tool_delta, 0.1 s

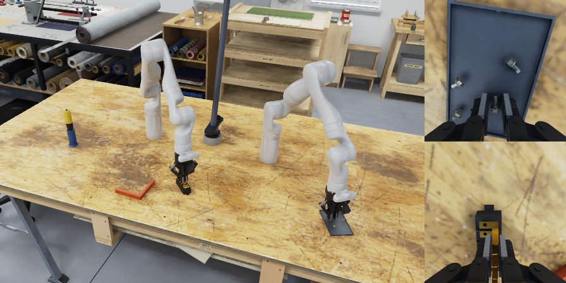R -97 995 1299, 0 100 -1, -90 0 -44, 7. L 539 1046 1139, 10 99 2, -97 10 -22, 15. Camera 1078, 2 53 85, 100 -3 0

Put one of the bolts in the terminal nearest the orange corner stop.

R500500500500500500493 L500500500500500500494
